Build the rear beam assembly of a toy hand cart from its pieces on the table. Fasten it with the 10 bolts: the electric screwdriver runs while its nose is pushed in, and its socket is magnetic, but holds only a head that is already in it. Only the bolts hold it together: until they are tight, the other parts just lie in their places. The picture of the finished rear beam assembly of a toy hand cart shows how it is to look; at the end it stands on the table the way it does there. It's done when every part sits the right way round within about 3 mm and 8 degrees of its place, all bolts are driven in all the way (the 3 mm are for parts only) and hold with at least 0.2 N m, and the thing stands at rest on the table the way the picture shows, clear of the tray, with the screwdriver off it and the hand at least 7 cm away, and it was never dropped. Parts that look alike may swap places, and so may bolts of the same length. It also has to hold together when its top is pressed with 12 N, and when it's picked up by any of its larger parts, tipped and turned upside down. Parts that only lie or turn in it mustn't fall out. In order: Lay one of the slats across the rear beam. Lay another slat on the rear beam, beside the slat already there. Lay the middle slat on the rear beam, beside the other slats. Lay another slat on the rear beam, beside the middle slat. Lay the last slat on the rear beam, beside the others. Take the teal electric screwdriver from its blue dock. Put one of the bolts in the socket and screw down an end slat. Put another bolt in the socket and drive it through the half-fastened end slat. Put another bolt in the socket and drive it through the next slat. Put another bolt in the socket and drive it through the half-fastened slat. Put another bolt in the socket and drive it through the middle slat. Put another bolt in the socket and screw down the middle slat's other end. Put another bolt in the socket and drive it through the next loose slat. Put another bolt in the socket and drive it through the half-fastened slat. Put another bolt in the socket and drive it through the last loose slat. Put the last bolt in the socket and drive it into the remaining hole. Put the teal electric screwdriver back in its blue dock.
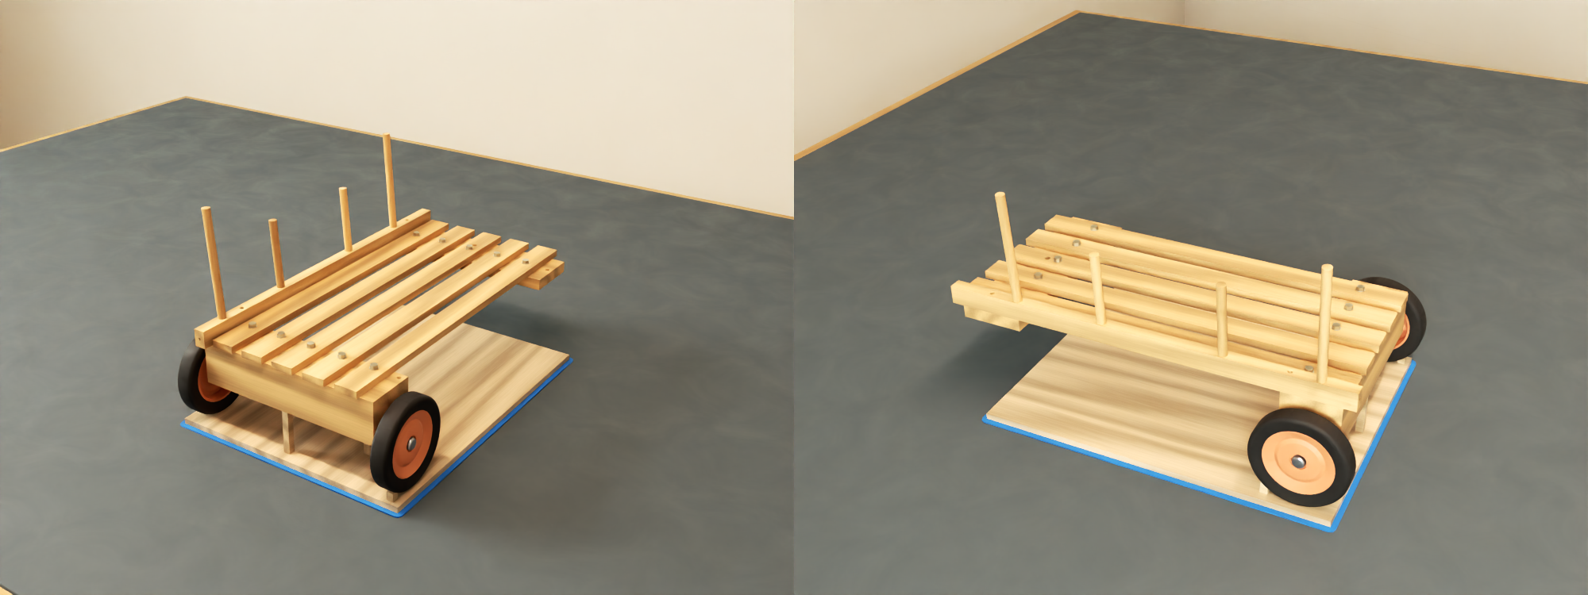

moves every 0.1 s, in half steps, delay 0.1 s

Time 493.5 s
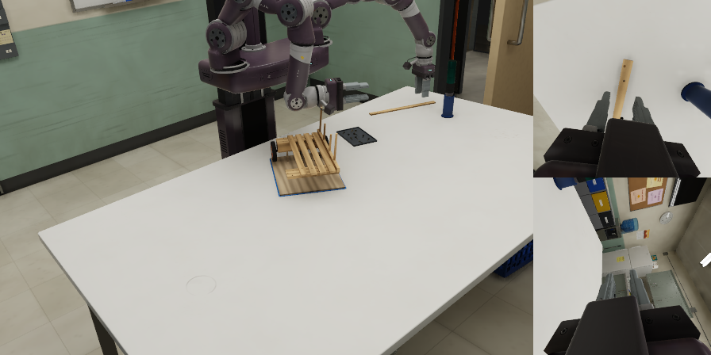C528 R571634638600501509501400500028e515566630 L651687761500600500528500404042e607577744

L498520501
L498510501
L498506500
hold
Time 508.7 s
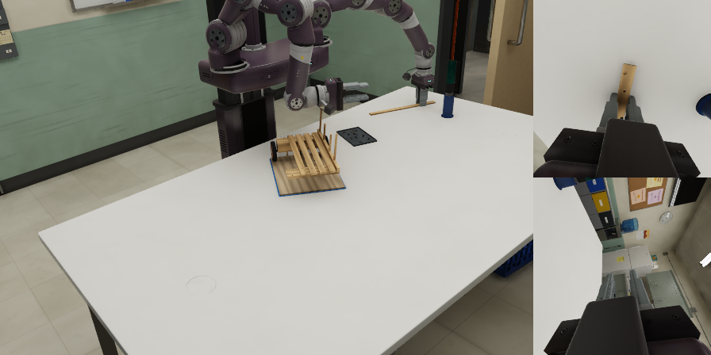C528 R571634638600501509501400500028e515566630 L651697761501600500528500404018e608587744

L498472500
L498476500
hold
L498496500
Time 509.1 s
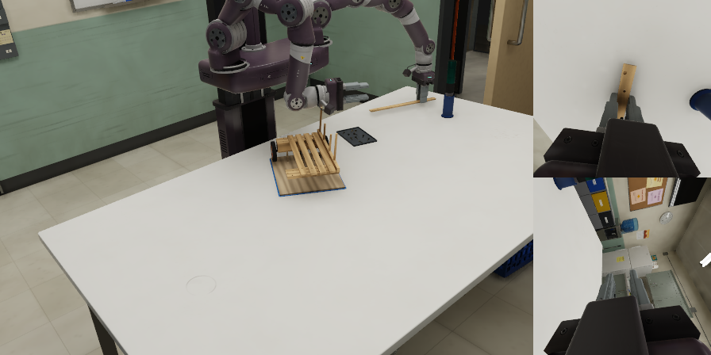C528 R571634638600500509500400500028e515566630 L651693761501600500528500404018e608583744

hold
hold
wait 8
L497496497
L492492492500496500500
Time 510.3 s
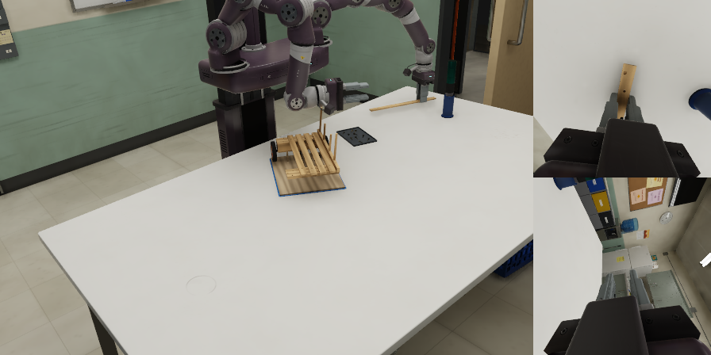C528 R571634638600501509501400500028e515566630 L651693761501600500528500404018e608583744

L482486479500492500500
L472478461500486500500
L460470443498480500500
L451462431498474500500
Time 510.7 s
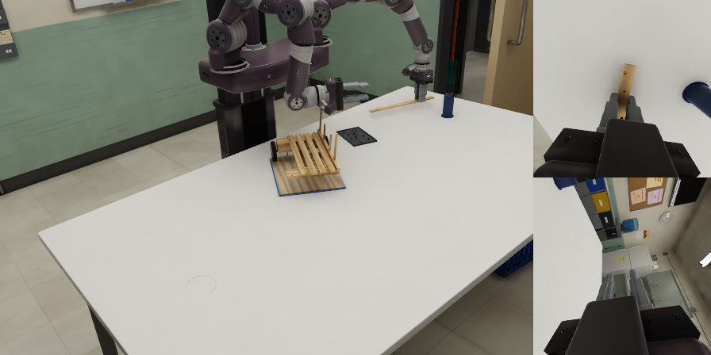C528 R571634638600500509501400500028e515566630 L647690755501600500536500407018e608578741

L444458423500472502500
L446458423500472502500
L450460424498474501500
L453462423498472501500
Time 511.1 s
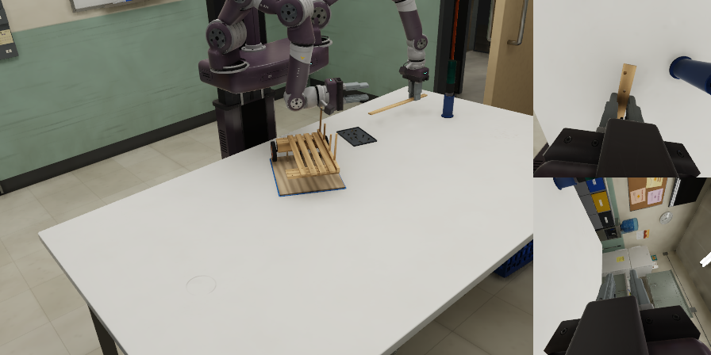C528 R571634638600500509500400500028e515566630 L637682739502600501554500416018e605564732

L449460420498472501500
L448456418500472502500
L446456417500470502500
L448456418498470501500
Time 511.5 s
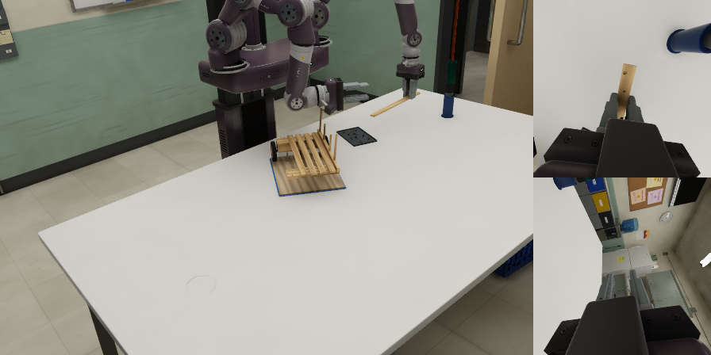C528 R571634638600500509500400500028e515566630 L627673722501600501570500428018e601553721

L447458420498472501500
L449458420498472501500
L447458420498470500500
L448456418498470500500
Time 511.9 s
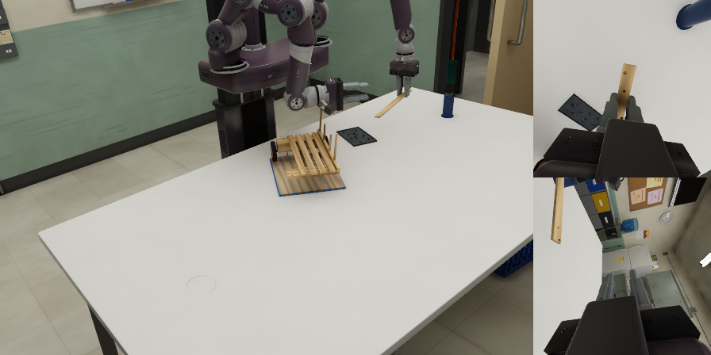C528 R571634638600500509501400500028e515566630 L616665705501600500583499445018e593543709

L448456418500470502500
L446456417500470502500
L445458419498470501500
L447458420498472501500
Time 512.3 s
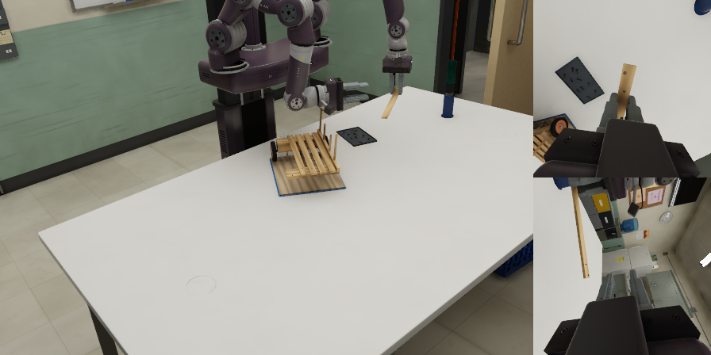C528 R571634638600500509501400500028e515566630 L605656688502600501593499464018e583534698

L449458420498472501500
L449458422498472501500
L451458422498472501500
L451458420498472501500
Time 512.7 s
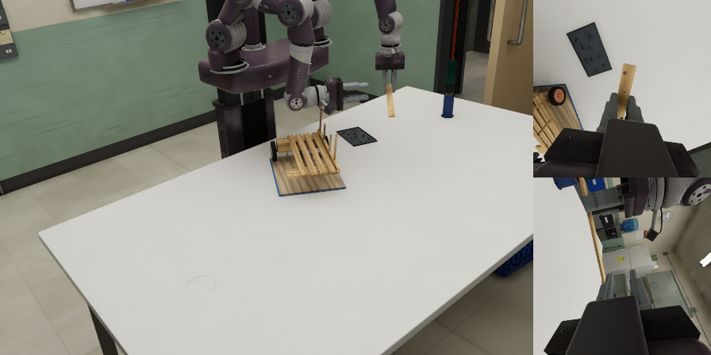C528 R571634638600500509500400500028e515566630 L595648672502600500599498484018e572528690

L451460420498472501500
L453464429498474501500
L459468441500478502500
L471476458500486502500
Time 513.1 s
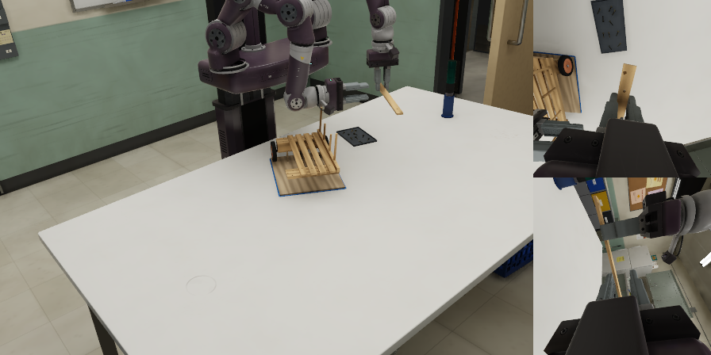C528 R571634638600500509500400500028e515566630 L585640656502600500600498504018e562524685

L484486473498492501500
L493494488
L497496497500498500500
L498498500
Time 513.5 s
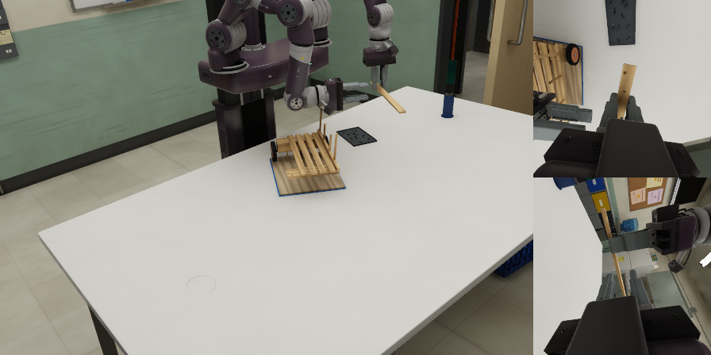C528 R571634638600500509501400500028e515566630 L582638652501600500600499509018e559523684

hold
hold
hold
B499498500
B497492500
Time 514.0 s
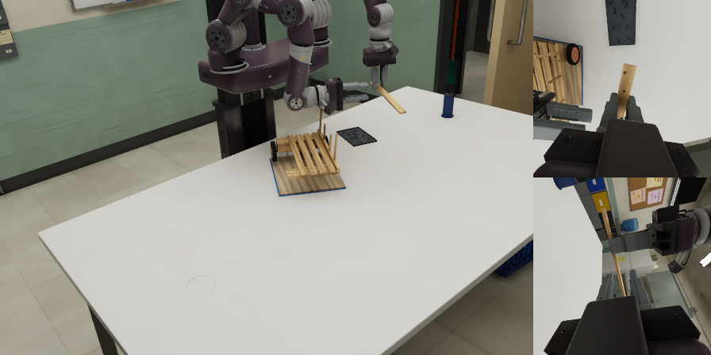C528 R571634638600501509501400500028e515566630 L582638651501600500600499509018e559523683

B494482500
B491471500
B488462500
B485454499
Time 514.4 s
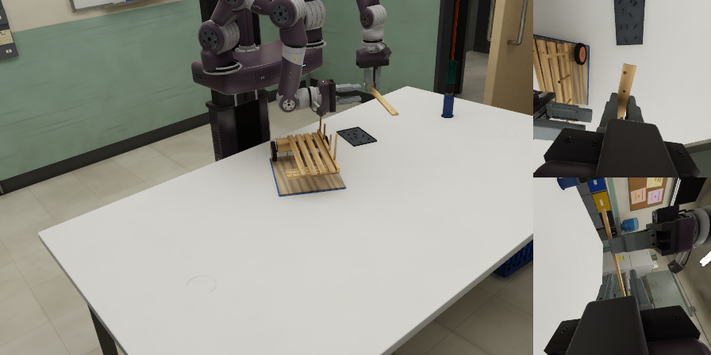C528 R563634635600501509501400500028e508566628 L574638649500600500600500509018e552523681

B482446499
B480441500
B479436500
B478435499
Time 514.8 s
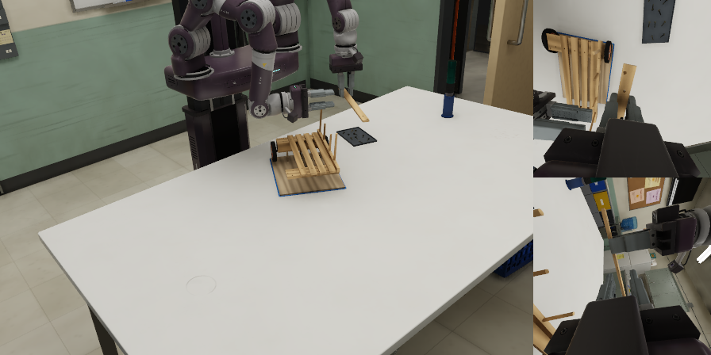C528 R539634627600501509501400500028e487566620 L551638640501600500600499509018e530523673

B478434499
B478435500
B480438500
L500498502 B481443499
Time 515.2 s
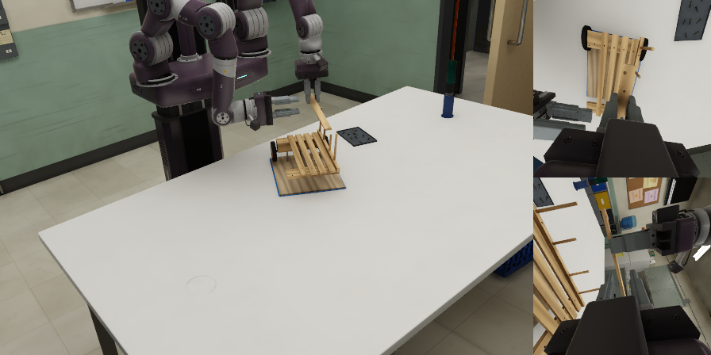C528 R511634617600500509500400500028e459566611 L523638631501600500600499509018e503523664

B483450499
B485456500
B489465500
B492475500
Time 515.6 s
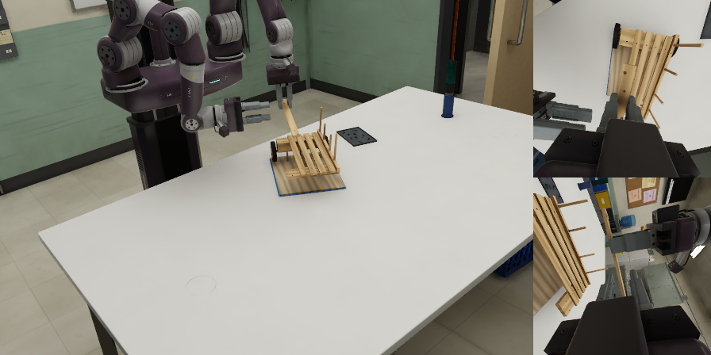C528 R490634610600500509500400500028e437566603 L502638623501600500600499509018e482523656

B495486500
hold
hold
hold
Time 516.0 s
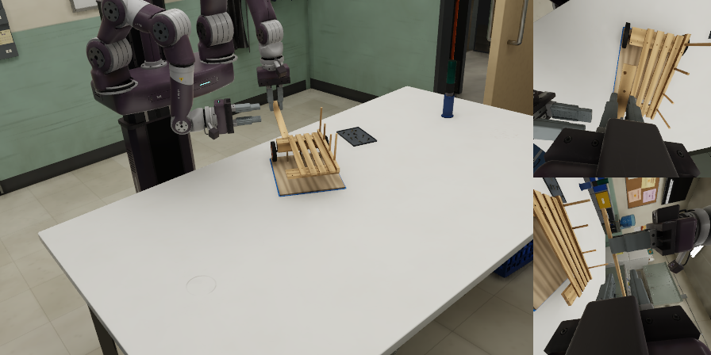C528 R486634608600500509500400500028e430566601 L497638622501600500600499509018e475523654

hold
hold
hold
hold
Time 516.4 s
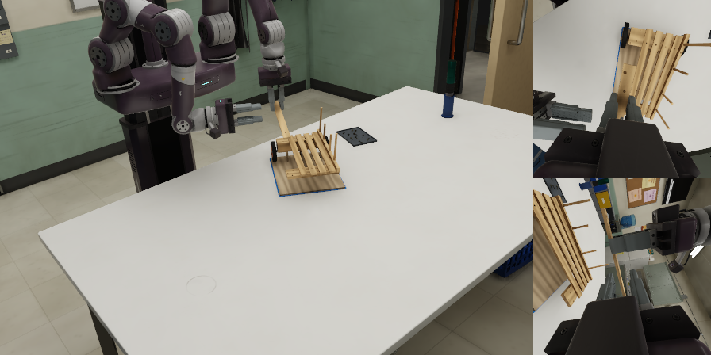C528 R486634608600500509500400500028e431566601 L498638622501600500600499509018e475523654

hold
hold
hold
hold
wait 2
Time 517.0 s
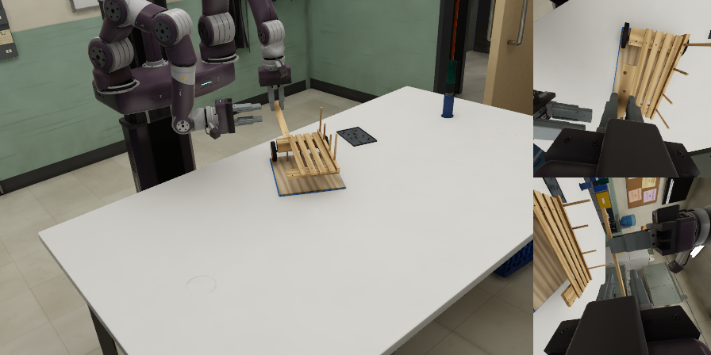C528 R486634608600500509501400500028e431566601 L498638622501600500600499509018e475523654

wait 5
L498502500
L496506499
R498504500 L497510497
R499512498 L495514497
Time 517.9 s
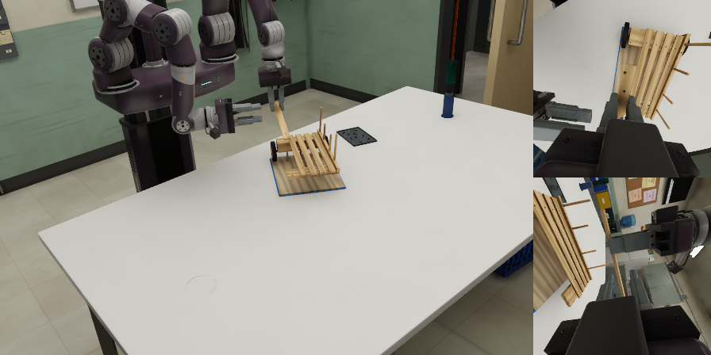C528 R486634608600500509501400500028e431566601 L498639622501600500600499509018e475524653

R497522497 L493516496
R497530497500498500500 L495514495498498500500
R497530497 L497510495
R497522497
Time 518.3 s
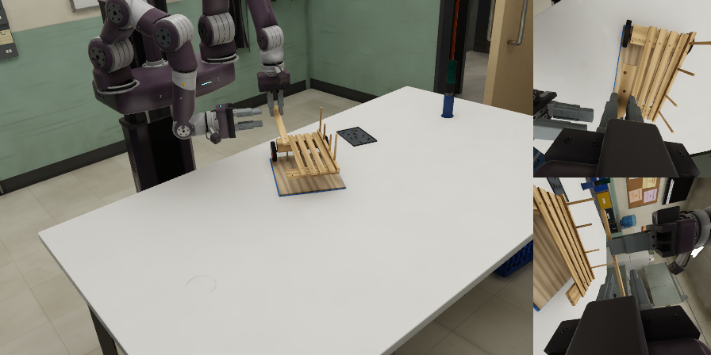C528 R486639607600500510500400500028e431570599 L497642621501600500600499509018e476526651

R498512500 L498500501
R498504501
hold
hold
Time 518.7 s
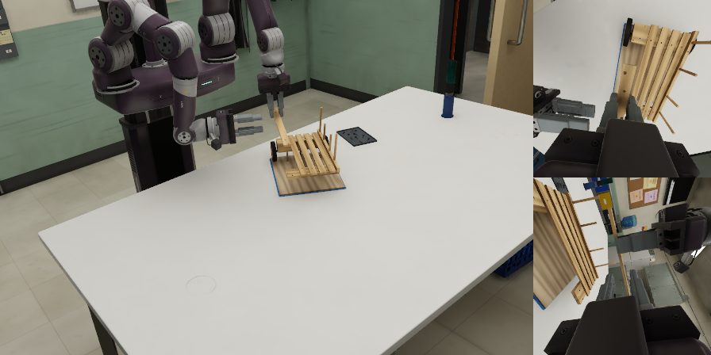C528 R486642607600500510500400500028e431574598 L497643620501600500600499510018e476526651

hold
hold
R498498501500500498500
hold
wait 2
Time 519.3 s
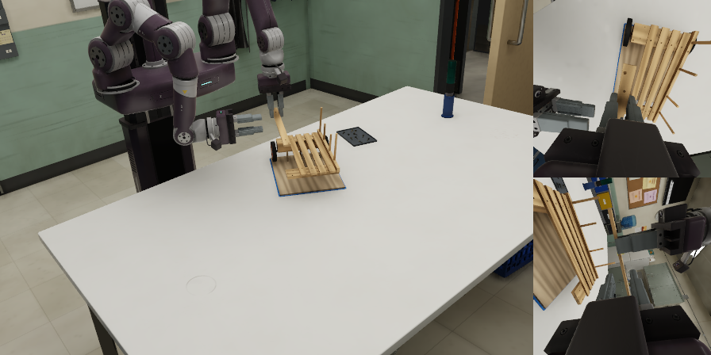C528 R486642607600500510500400499028e431574599 L497643620501600500600499510018e476526651

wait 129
R504498501
R509498498
R519498498
R527496500
R533496502
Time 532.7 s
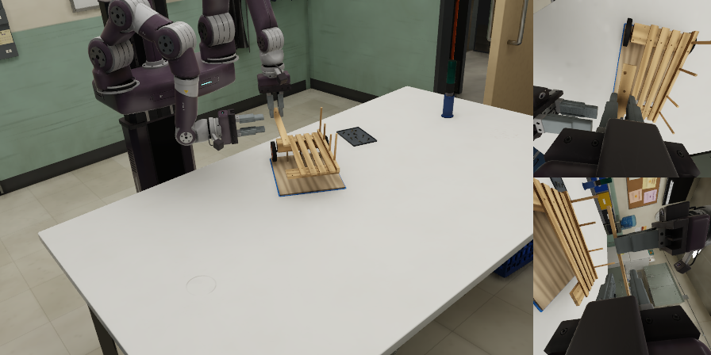C528 R488642607600500510500400499028e432574599 L497643620501600500600499510018e476526651

R536496503
R533498502
R528498503
R520500503
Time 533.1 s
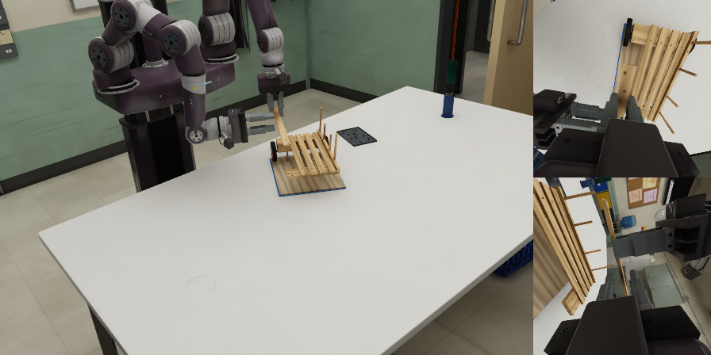C528 R496642607599499510500400499028e435574602 L497643620501600500600499510018e476526651

R514498503
hold
R501498502
hold
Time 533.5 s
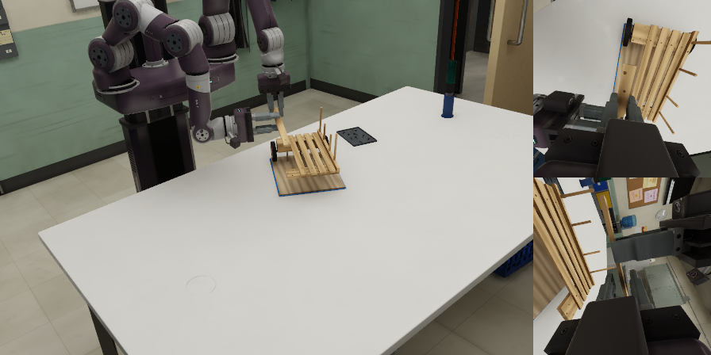C528 R499642607600500510500400499028e436574603 L497643620501600500600499510018e476526651

R498498500500500500494
hold
R498498500500500500494
hold
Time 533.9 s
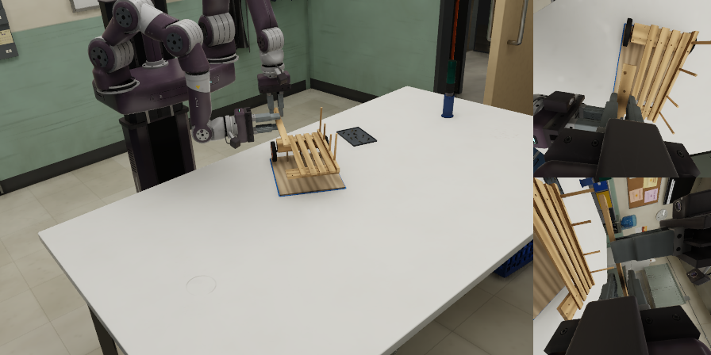C528 R499642607600500510500400499022e436574603 L497643620501600500600499510018e476526651

R498498501500500500494
hold
R498498501498500500497
hold
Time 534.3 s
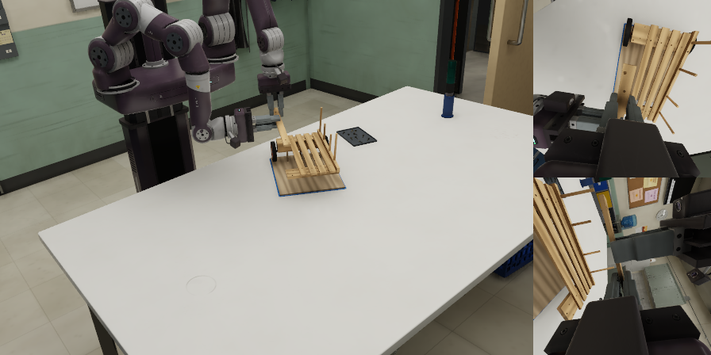C528 R499642607600500510500400499010e436574603 L497643620501600500600499510018e476526651

R498498501500500500497
hold
hold
R498498500500500500504
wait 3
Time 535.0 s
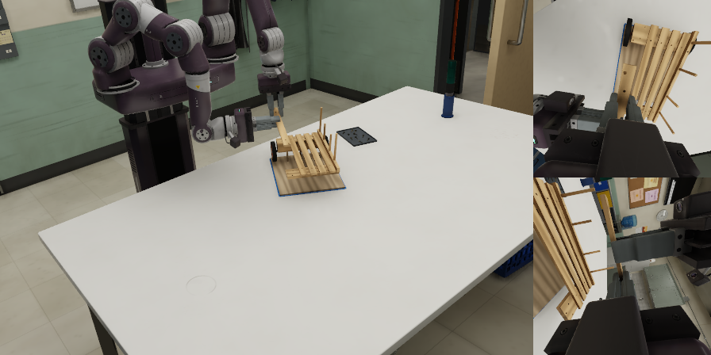C528 R499642607600500510500400500005e436574603 L497643620501600500600499510018e476526650

hold
R498498501
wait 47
L498498500500500500522
hold
hold
hold
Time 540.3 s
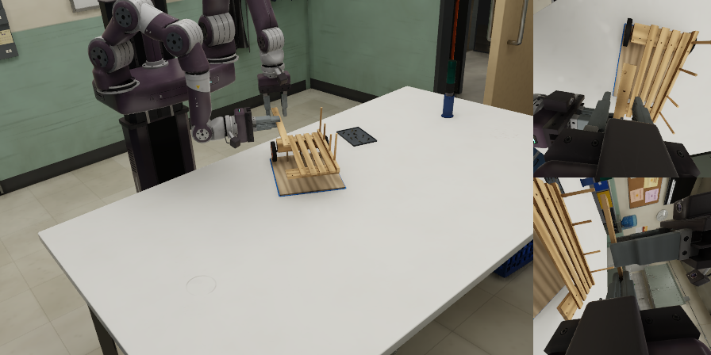C528 R499642607600500510500400500005e436574603 L497643620501600500600500510040e476526650

hold
L498498501
L498494501
L498488501
L503478503
R492498500 L514468501
R484498500 L526462502
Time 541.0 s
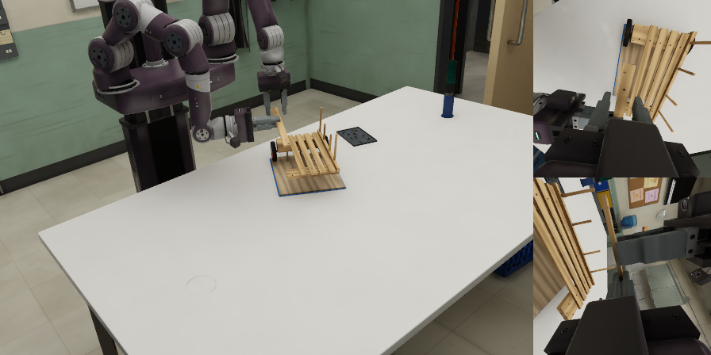C528 R499642607600500510500400500005e436574603 L497640620501600500600499510040e475525652

R474498498 L540462503
R464498497502500499500 L548466505
R453498497506500499500 L548474505
R453496497514500501500 L542480504
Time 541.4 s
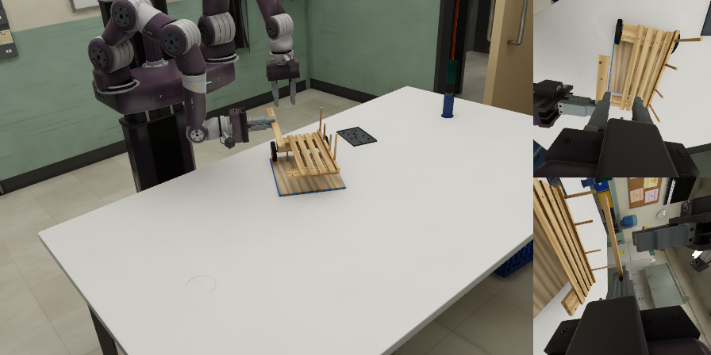C528 R494642607600500510500400500005e434573601 L505633621500600499600500510040e477522655

R460496497528500503500 L530486505
R471498499549500503500 L518492502
R484498498567500504500
R494500501579500506500
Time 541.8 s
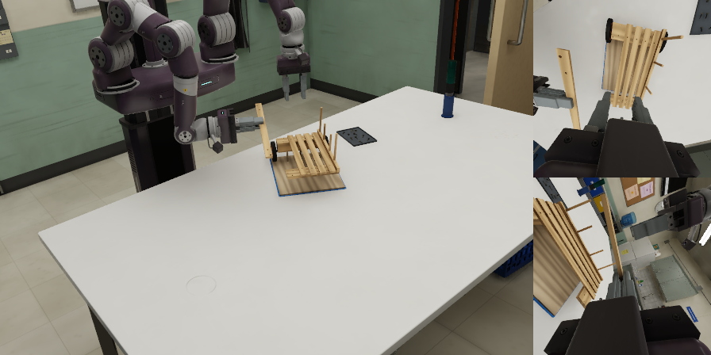C528 R486642606600501509503402478005e431573598 L513630622500600500600500510040e480522656

R498500501584500508500 L498498501
R498498501589500507500
R498496500589500507500
R498498500587500506500
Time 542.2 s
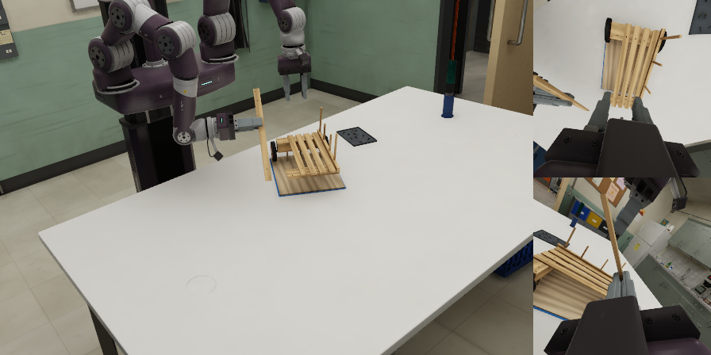C528 R486642606600500510507433427005e432574597 L513630622501600500600500510040e480522656

R498498500583500507500
R498500501583500507500
R498500501584500508500
R498498501589500507500
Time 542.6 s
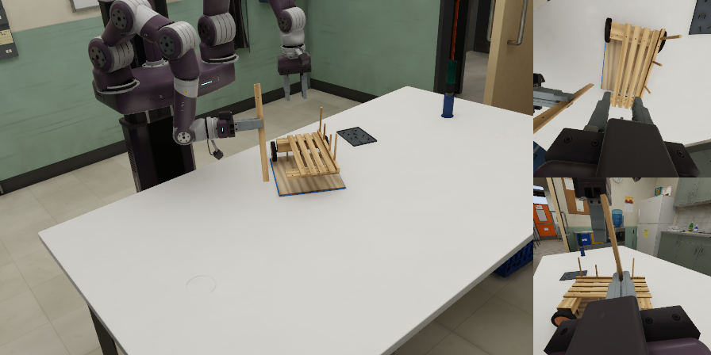C528 R486642606600500510510489401005e434574596 L513630622501600500600499510040e480522656

R498498500589500507500
R498498500589498507500
R498498501589498507500
R498498501588500509500
